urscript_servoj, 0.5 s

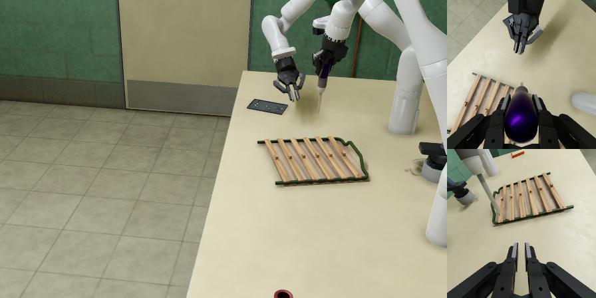R joints -29 54 -11 83 -27 83 127, 476 -314 119, -31 72 -62, 95 19 -25, 11. L joints 34 31 -33 79 16 53 -15, 387 -176 280, 12 -35 -93, -80 -59 11, 36. Camera 543 1535 884, 9 -87 -48, -99 -12 3
servoj([-0.4976, 0.9392, -0.1967, 1.4570, -0.4725, 1.4428, 2.2083]) # right
rq_move(222) # right
servoj([0.5970, 0.5417, -0.5784, 1.3828, 0.2796, 0.9268, -0.2679]) # left
rq_move(147) # left

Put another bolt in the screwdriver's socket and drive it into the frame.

servoj([-0.4692, 0.8261, -0.0915, 1.5532, -0.5157, 1.2575, 1.9822]) # right
servoj([0.8289, 0.6188, -0.4837, 1.3420, 0.3879, 1.0634, -0.4428]) # left
rq_move(255) # left
